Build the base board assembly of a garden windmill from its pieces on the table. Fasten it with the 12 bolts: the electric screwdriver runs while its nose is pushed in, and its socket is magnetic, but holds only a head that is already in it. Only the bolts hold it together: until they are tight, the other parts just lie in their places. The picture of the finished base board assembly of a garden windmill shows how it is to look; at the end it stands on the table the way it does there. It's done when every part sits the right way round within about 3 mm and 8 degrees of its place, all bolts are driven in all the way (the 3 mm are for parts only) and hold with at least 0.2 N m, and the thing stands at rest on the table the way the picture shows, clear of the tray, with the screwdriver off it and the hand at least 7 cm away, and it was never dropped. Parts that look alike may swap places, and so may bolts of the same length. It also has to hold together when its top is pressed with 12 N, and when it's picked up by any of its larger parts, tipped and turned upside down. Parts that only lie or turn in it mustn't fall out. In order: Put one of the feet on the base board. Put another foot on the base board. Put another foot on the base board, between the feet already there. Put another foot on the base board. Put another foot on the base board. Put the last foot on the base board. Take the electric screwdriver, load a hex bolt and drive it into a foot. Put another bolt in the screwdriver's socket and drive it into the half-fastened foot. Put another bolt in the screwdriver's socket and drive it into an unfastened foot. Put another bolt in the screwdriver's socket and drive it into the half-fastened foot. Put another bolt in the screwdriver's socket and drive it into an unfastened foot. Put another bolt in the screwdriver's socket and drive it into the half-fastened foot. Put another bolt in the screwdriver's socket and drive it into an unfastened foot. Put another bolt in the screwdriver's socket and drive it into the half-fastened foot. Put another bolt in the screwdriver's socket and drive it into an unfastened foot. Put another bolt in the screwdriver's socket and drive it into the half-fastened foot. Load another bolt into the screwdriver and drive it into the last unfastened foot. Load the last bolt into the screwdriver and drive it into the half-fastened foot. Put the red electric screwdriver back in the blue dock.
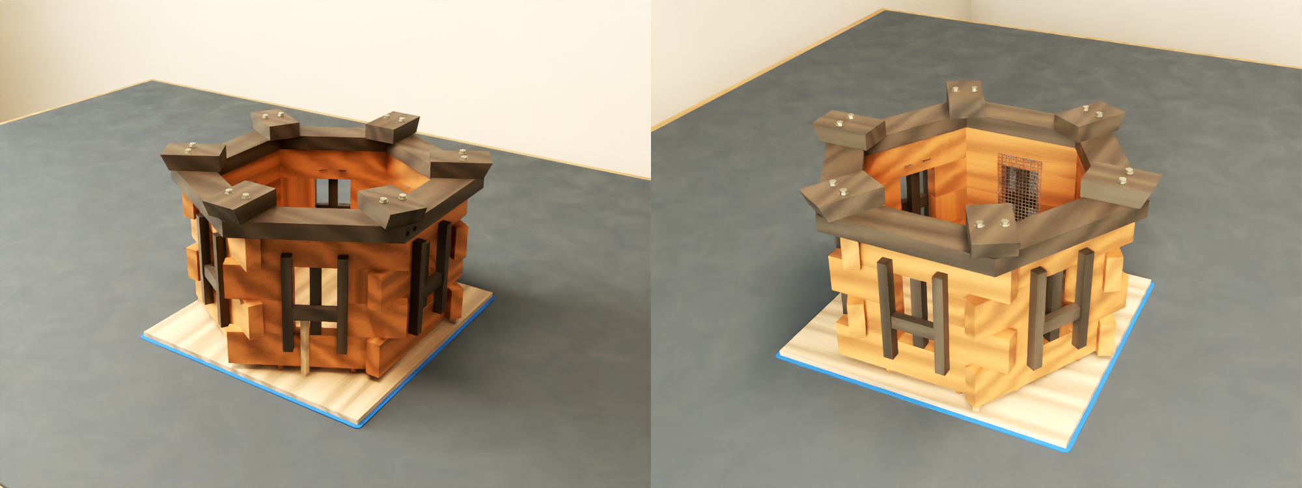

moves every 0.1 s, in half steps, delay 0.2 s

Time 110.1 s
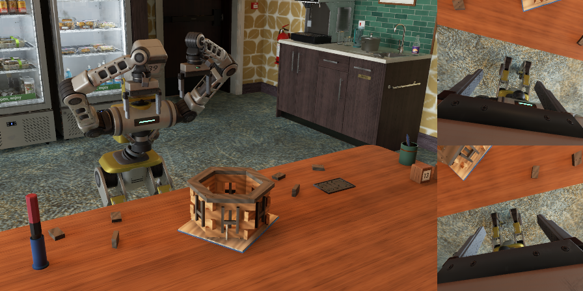C519 R433620668500600500414500448110e369599671 L478612715500600500414500448110e510591770

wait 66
R500494500 L500494500
R500484500e500484500 L500484500e500484500
R500470500e499468498 L500470500e501468502
R500460500e497456499 L500460500e503456501
R500452500e499450498 L500452500e502450499
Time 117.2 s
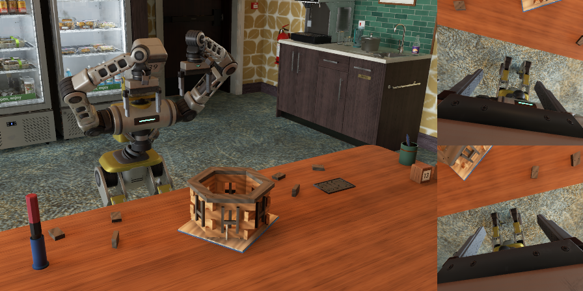C519 R433617668500600500414500448110e369597671 L479609715500600500414500448110e510590770

R500442500e499442498 L500444500e502442499
R500436500e498434496 L500436500e503432501
R500434500e497428493 L500434500e507426501
R500436500e495424489 L500434500e513422499
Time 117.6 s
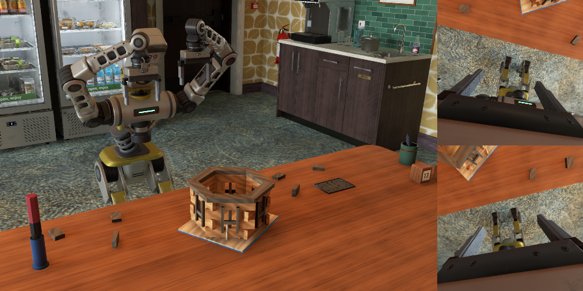C519 R433605667500600500414500448110e369587671 L479598715500600500414500449110e509579770

R500438500e494424483 L500436500e520422495
R501442502e493428475 L500442500e529426491
R501450502e493434470 L500450500e534432489
R502462499e493444466 L500460500e537440485
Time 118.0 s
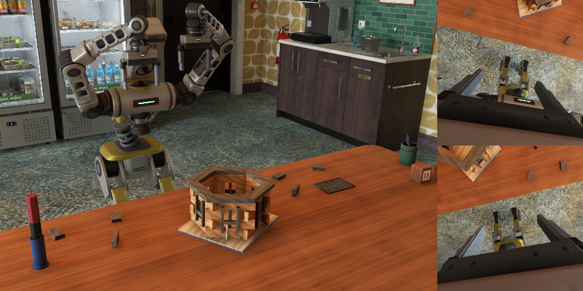C519 R432591668501600500414501448110e370573674 L479583715499600499414499448110e506566772

R501474497e493456466 L500472500e537452485
R501488497e492470468 L500486500e534466489
Re494482477 Le527480492
hold
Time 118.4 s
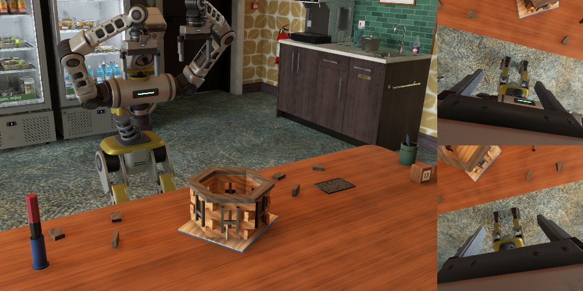C519 R433584667501600500414500448110e370564673 L478576715500600500414500448110e507557771

hold
hold
hold
hold
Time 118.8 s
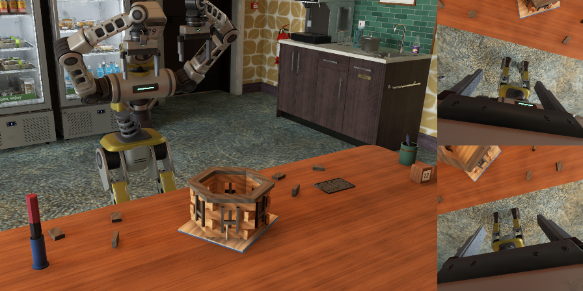C519 R433584667500600500414500448110e369562670 L478576715500600500414500448110e510555770

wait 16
B500500501
R503500503 L503500503 B503500508
R513500505500496500500 L507500510500496500500 B506500519
R527500505500492500500 L514500516500492500500 B510500531
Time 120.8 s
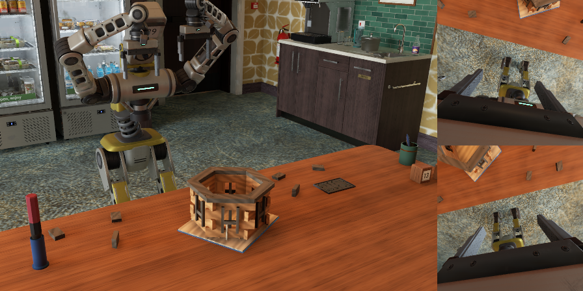C519 R433584667500600500414500448110e369562670 L479576715500600500415500448110e510555770

R532500507500490500500 L516500521500490500500e504498527 B514501542
R531500510500490500500 L515500524500492500500 B518501551
R529500511500492500500 L513500523500492500500e500500529 B520501559
R526500512500494500500 L509500520500492500500 B522501566
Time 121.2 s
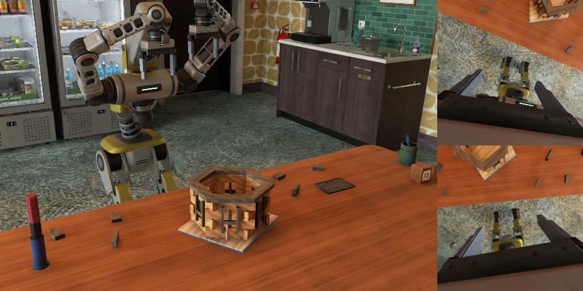C519 R451584668501600500424500435110e384562665 L489576723500600500424500435110e513555779

R519500513500492500500 L507498519500492500500 B523501571
R516500510500494500500 L506500517500494500500e497498517 B524502575
R512500508500496500500 L503500512500496500500 B525502576
R508500507 L502500508 B525502575
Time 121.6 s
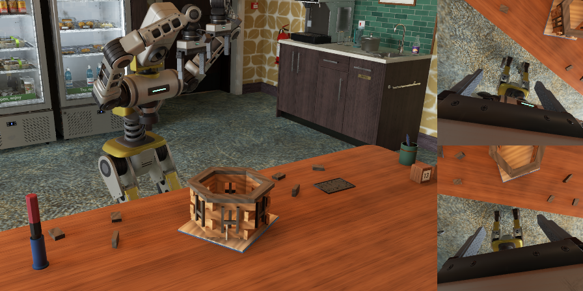C519 R481584674500600500444500417110e416562656 L503576737500600500444500417110e513555797

R501500502 L500500500 B524502572
R497500497 L498500496 B522501568
R492500493500502500500 L498500492500502500500 B520501562
R490500487500504500500 L499500487500504500500 B518501554
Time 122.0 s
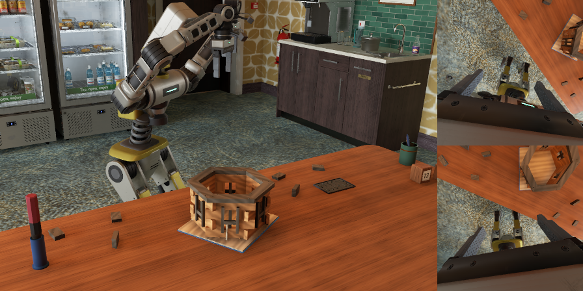C519 R508584686500600500466500406110e449561653 L514576751500600500466500406110e509555813

R488500483500506500500 L501498484500506500500 B515501545
R486500480500508500500 L504498480500508500500 B511500535
R483498477500510500500 L503500477500510500500e516502477 B507500523
R480498472500510500500 L503500472500510500500 B504500511
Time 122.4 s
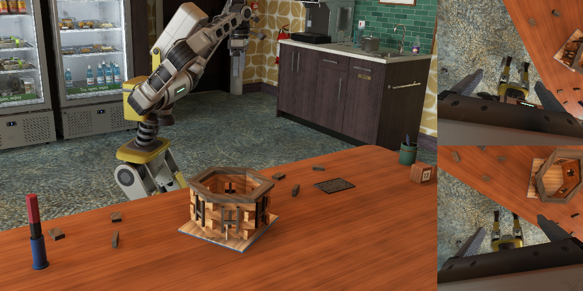C519 R522584693500600500477500403110e471562653 L520576759500600500477500403110e505554821

R481500469500510500500 L504500470500510500500 B502500500
R481500469500510500500 L503500468500510500500 B504500488
R479500468500510500500e471498476 L503500468500510500500 B508500476
R480500470500510500500 L503502468500510500500 B512500464
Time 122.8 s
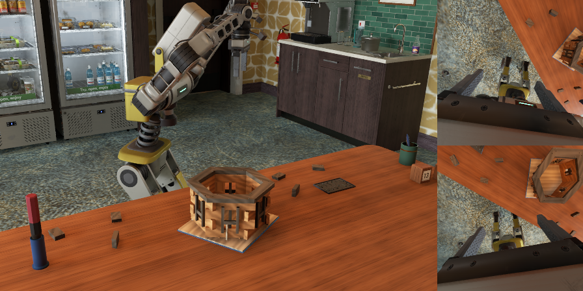C519 R521584688500600500472500404110e473563649 L522576754500600500472500404110e507554818

R480500472500510500500 L503500468500510500500 B516499454
R477500473500510500500e471500480 L500500471500510500500 B519499445
R478500477500510500500 L499500474500508500500 B521499438
R481500482500508500500 L497500479500508500500 B523499431
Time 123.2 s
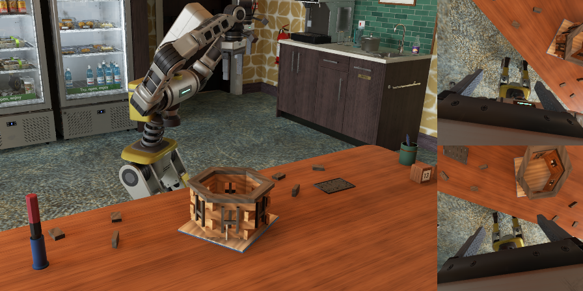C519 R513584671500600500454500411110e461563639 L528576735499600500454500411110e520553802

R483500488500506500500e480498494 L496500482500506500500 B524498427
R486500489500504500500 L497500484500504500500 B525498425
R489500494500502500500 L495500489500504500500 B525498424
R495500498500502500500 B524498426
